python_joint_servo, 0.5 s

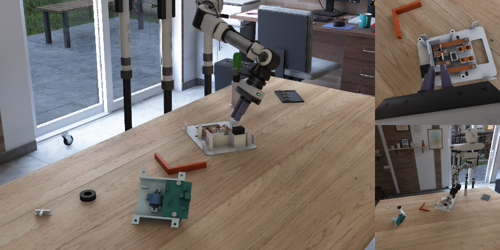R joints 62 91 -108 53 74 -89 115, 716 -496 103, -27 -42 -86, -85 53 1, 15. Torso joints 661. Base. Camera 1671 -1985 779, -57 73 -37, 79 62 0
arm.servo_j([1.081, 1.586, -1.893, 0.920, 1.297, -1.545, 2.003])
arm.gripper.move(0.015)
torso.move(0.661)
base.move(0.000, 0.000, 0.000)

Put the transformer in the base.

arm.servo_j([1.093, 1.668, -1.887, 0.952, 1.354, -1.590, 1.986])
torso.move(0.656)
